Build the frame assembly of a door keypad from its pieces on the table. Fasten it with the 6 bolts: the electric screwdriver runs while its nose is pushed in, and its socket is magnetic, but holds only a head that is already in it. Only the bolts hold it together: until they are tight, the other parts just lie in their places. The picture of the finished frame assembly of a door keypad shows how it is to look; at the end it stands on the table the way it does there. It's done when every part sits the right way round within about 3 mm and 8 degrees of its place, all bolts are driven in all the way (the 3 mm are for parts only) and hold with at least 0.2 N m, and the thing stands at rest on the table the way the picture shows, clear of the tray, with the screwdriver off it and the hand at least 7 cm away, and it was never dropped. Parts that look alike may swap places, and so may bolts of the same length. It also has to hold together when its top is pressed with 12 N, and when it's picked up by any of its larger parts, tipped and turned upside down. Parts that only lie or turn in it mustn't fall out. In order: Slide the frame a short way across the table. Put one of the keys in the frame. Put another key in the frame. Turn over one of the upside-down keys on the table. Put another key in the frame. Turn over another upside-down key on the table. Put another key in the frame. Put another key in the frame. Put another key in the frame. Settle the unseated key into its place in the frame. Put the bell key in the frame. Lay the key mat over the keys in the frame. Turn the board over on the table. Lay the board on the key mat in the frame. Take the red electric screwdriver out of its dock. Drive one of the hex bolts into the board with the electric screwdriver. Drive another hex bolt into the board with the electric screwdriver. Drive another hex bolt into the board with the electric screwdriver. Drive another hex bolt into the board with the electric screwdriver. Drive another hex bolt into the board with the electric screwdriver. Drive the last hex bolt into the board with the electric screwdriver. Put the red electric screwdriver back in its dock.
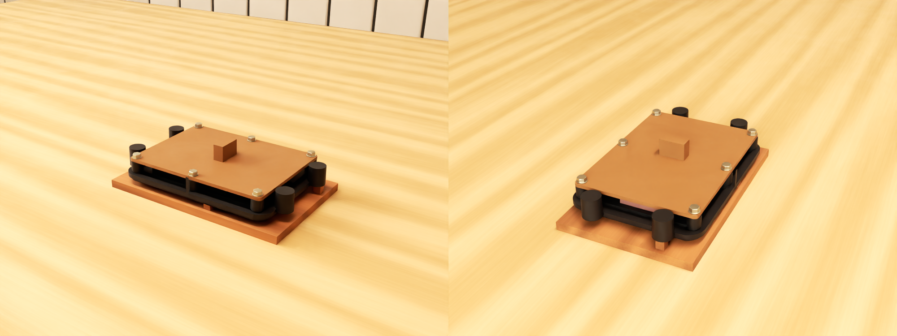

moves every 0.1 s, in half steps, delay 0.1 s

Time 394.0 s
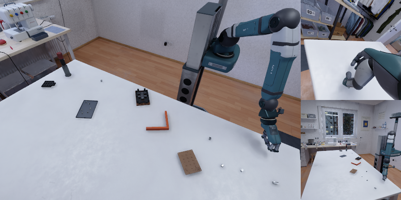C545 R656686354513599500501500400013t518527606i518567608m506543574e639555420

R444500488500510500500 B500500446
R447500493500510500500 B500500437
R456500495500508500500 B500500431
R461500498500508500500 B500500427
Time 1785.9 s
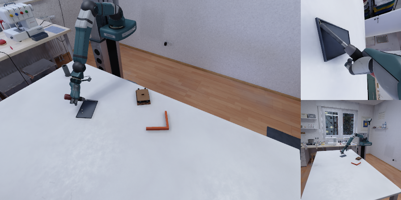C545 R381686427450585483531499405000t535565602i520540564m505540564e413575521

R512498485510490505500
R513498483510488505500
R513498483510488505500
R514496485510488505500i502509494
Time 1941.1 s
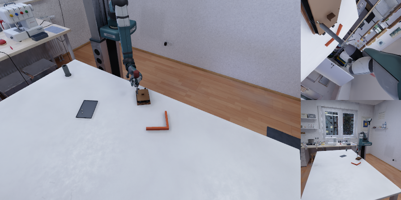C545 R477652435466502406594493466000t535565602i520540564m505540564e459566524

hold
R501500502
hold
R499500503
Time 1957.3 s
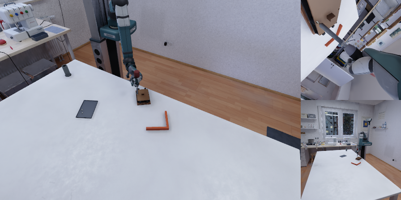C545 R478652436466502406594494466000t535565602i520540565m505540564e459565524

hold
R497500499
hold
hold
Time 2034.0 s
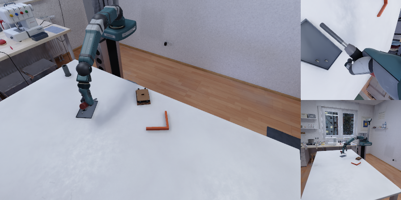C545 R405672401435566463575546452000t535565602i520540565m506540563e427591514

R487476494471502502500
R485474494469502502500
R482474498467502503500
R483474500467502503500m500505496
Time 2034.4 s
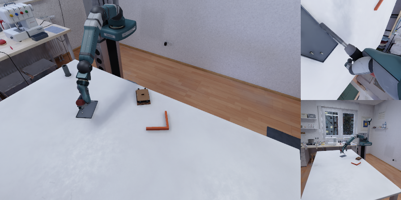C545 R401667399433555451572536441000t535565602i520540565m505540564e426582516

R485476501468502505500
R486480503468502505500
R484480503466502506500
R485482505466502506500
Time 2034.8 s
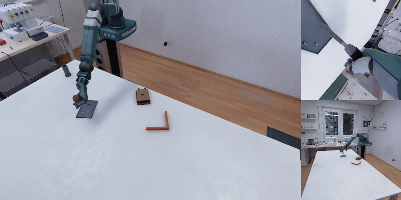C545 R397661399430539440570522432000t535565602i520540565m505540564e424577517

R486486507468502505500
R484488510468502505500
R484488510466502506500
R486490509468502505500
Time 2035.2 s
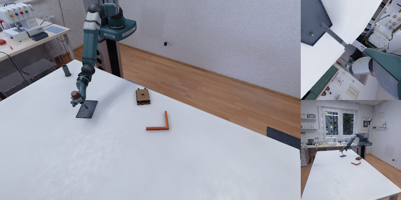C545 R394658401427520434568507427000t535565602i520540565m505540564e423578517

R489494510472502505500i501509493
R490498508479502505500
R494500506482502504500m500505496
R497498503
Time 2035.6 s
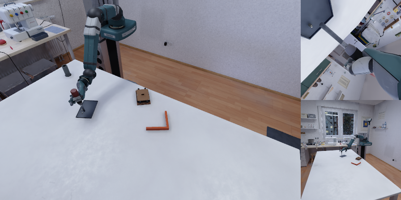C545 R391656402426504433567496426000t535565602i520540564m505540564e421584516

hold
hold
R500498500500500500500
hold
hold
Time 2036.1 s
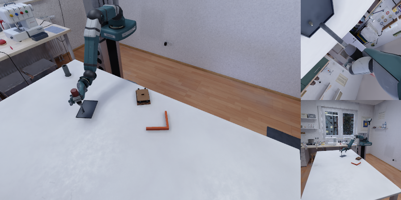C545 R391656403426501433567494426000t535565602i520540564m505540564e421585516

hold
hold
Ri501509494
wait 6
Ri502509494m501505496
hold
hold
hold
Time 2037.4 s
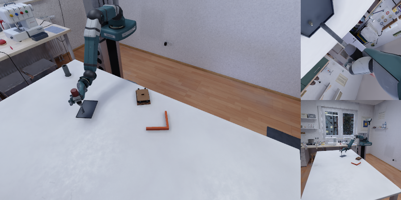C545 R391656403426501433567494426000t535565602i521540564m506540563e421586516

hold
hold
Ri501509494m500505496
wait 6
Rm499506497
hold
hold
Ri501509494
hold
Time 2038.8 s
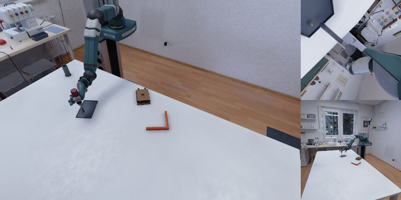C545 R391656403426501433567494426000t535565602i520540564m505540564e421586516

hold
Rm501505496
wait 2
R499502503499500498500
R498510505
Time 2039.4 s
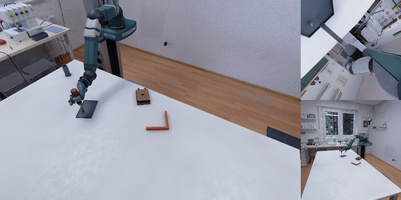C545 R391656403426501433567494426000t535565602i520540564m506540564e421586516

R496516506497500499500
R497514503
R497510503
R493502505502502499500
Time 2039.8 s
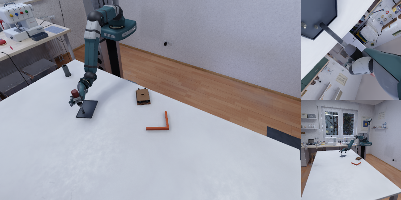C545 R390659403426501433567493426000t535565602i520540564m506540564e421588515

R489498506
R489496504
R489498504499502498500
R489498504
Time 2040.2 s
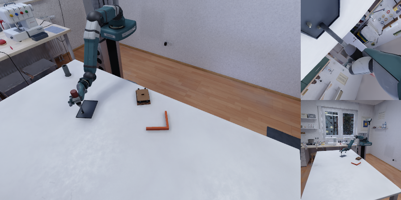C545 R388659404425501434566493425000t535565602i520540564m506540564e420588515

R490498501500502500500
R490498501m500505496
R489500500
R490500497
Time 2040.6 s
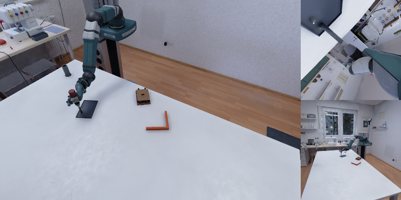C545 R386659405424500435565493424000t535565602i520540564m506540564e419588516

R490500495502502499500
R490498495
R492498494
R495500493499500498500
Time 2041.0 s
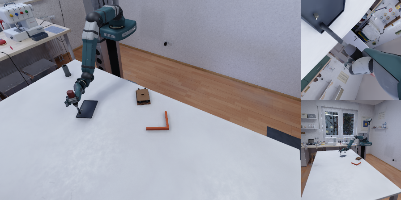C545 R384659404424501435564493424000t535565602i520540564m505540564e418589516

R497500492
R497498491
R497498491
R499498490
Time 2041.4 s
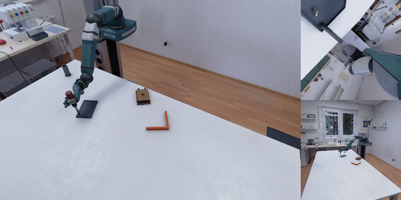C545 R383659402423501436564493424000t535565602i520540564m505540564e418591515

R501498491
hold
hold
R501498502
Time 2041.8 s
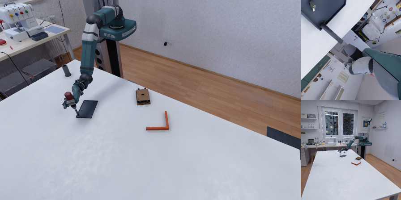C545 R383659400424501436564493424000t535565602i520540564m505540564e418593515

R501494502
R498488501
R503486501
R513486500
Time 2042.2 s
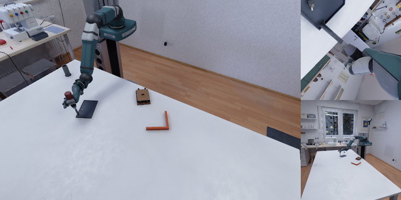C545 R383658400424501436564493424000t535565602i520540564m505540564e418592515

R521488499502498499500
R523492498502496499500
R518496498
R510498499
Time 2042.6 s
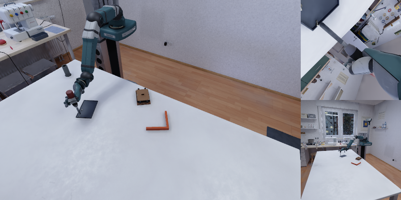C545 R386656400425501434566493425000t535565602i520540564m505540564e419589515

hold
hold
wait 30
R493502498
R485506493500502500500
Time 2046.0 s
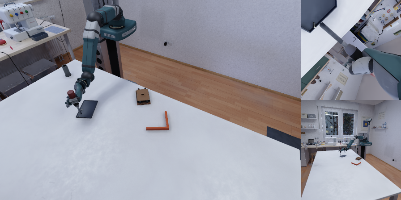C545 R387656400425501434566493425000t535565602i520540564m505540564e420589515

R482510491
R487510494
R496506501501500497500
R503504508
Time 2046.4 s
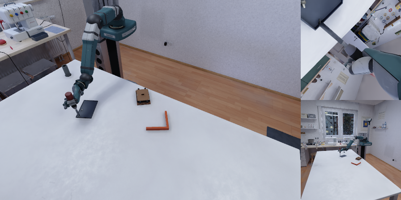C545 R384658398424500435565493424000t535565602i520540564m505540564e418593515

R508500512
R510500518
R512498521
R513498525500498500500
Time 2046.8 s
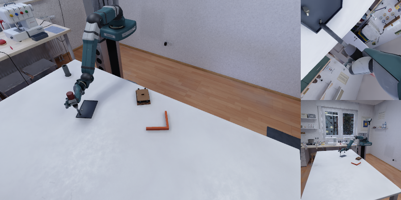C545 R385659400424501435565493425000t535565602i520540564m505540564e419591515

R514498527
R514498527
R514498527
R512498528
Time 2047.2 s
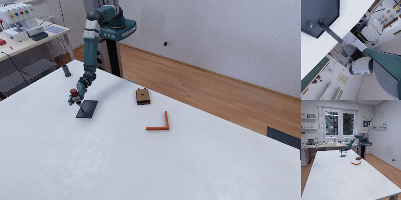C545 R389659406425501434566493425000t535565602i520540564m505540564e420586516

R512496528500500500500
R512498528
R512498528500498500500
R514498527
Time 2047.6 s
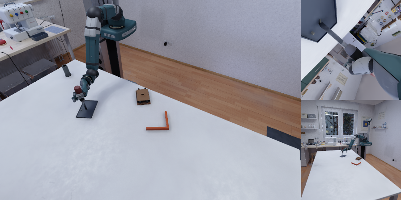C545 R392658412426501433567493426000t535565602i520540564m505540564e421582517

R514500527
R514498527
R514498527501498497500
R514500527
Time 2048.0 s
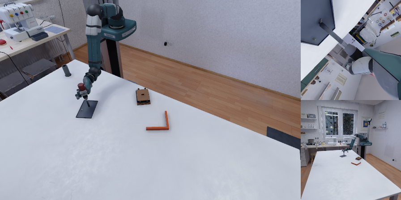C545 R395658418426500432568493427000t535565602i520540564m505540564e422579517

R514498527500498500500
R513498525
R508500518
hold
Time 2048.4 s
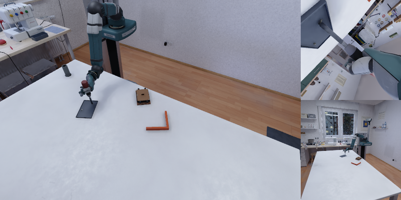C545 R399658424427501431569493428000t535565602i520540564m505540564e423576518

R498496501
R498492501
R499490503
R501490502
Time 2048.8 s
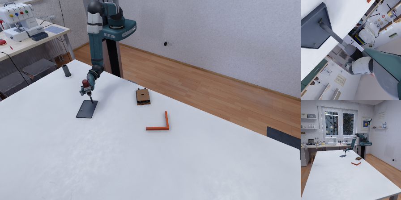C545 R399658425427501431569493428000t535565602i520540564m505540564e423575518

R504490501
R511490500499498498500
R515492501
R515496501502498499500
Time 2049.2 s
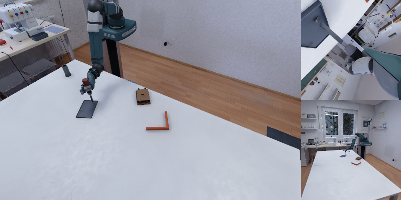C545 R400656425428501431569493428000t535565602i520540564m505540564e424573519

R511498500502498499500
R506498500
hold
hold
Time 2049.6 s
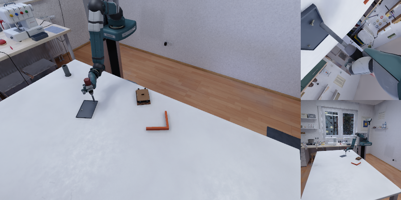C545 R402656425429501430570493429000t535565602i520540564m505540564e425572519

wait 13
Ri502509495
hold
hold
Ri501509494
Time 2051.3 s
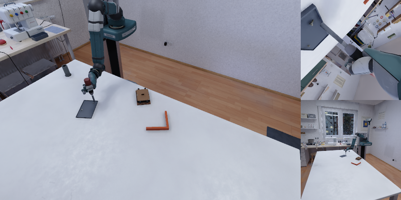C545 R402656425429501430570493429000t535565602i521540565m505540564e425572519

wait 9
Ri500509494
hold
hold
R493502505500502500500
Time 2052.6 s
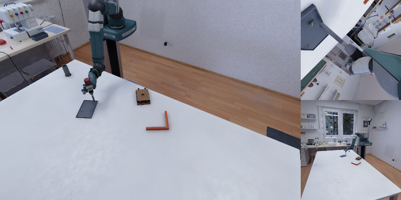C545 R402656425429501430570493429000t535565602i520540565m505540564e425572519

R483506512
R482510515500504500500
R485510512i502509494
R490510508
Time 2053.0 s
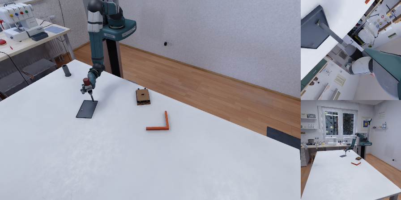C545 R400657427428500431569493428000t535565602i520540565m505540564e424573519

R495510504
R497506497
R499502492
R500498489
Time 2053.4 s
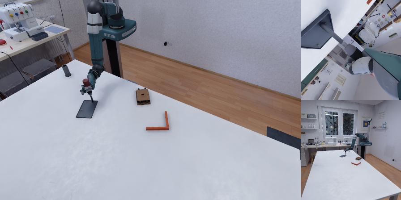C545 R399659427427500432568493427000t535565602i520540565m505540564e423575518

R500498489
hold
R501500497
hold
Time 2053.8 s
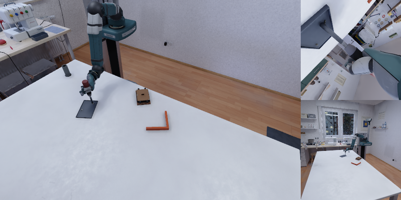C545 R398659425427500431568493427000t535565602i520540565m505540564e423576518

R500498500
R499494503
R501488502
R506484500
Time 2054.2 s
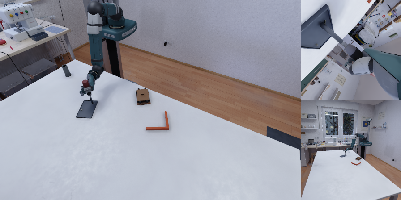C545 R398659425427500431568493427000t535565602i520540565m505540564e423576518

R516484499501498497500
R521488499501496497500
R523492498500496500500
R516494499
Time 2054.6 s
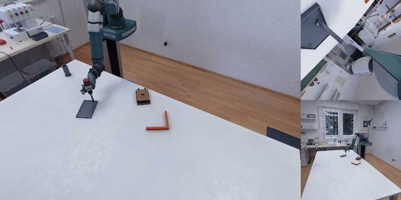C545 R401656425428501430570493428000t535565602i520540565m505540564e424573519

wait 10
Ri501509494
hold
hold
hold
hold
hold
hold
hold
Rm501505496
hold
hold
hold
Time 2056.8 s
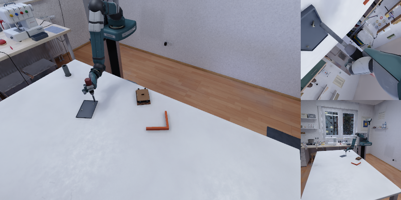C545 R403656425429500429570493429000t535565602i520540565m506540564e425573519

Rm500505496
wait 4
Rm500505496
hold
hold
hold
R496502499
R485506494502502499500
R482508491
R487508494
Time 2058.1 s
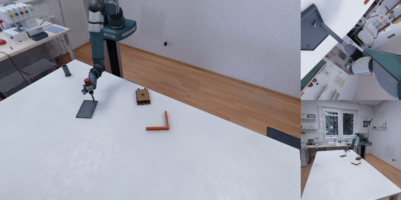C545 R402656424429500430570493429000t535565602i520540565m506540564e425573519

R496508499499500498500
R501508504
R503504509m499505496
R507500514
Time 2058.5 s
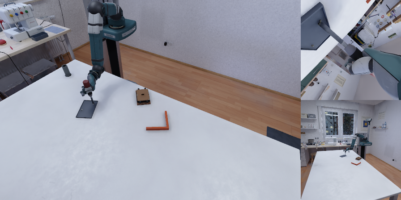C545 R400658424428500431569493428000t535565602i520540565m506540564e424576518

R511498519
R512498521m500505496
R508500516502500499500
hold
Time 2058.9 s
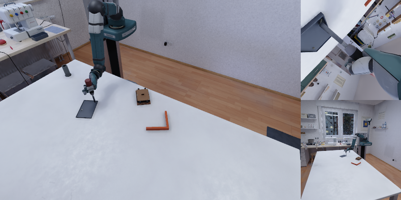C545 R403658428429501430570493429000t535565602i520540564m505540564e425574518

R501498502500500500500
R500494500m501505496
R500492500
R500490500
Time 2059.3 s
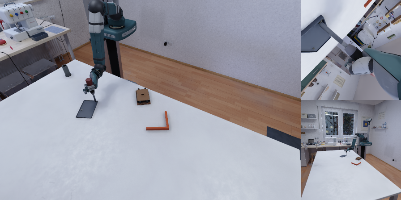C545 R403658428429500430570493429000t535565602i520540564m505540564e425574518

R504490499
R509488497502498499500
R516490497
R516494497499498498500
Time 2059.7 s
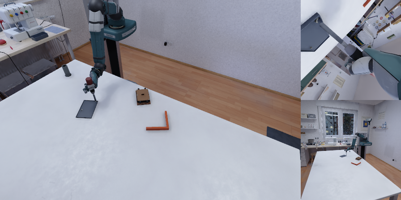C545 R404656428429501429570494429000t535565602i520540564m506540564e425572519

R512498498499498498500
hold
hold
R502498499
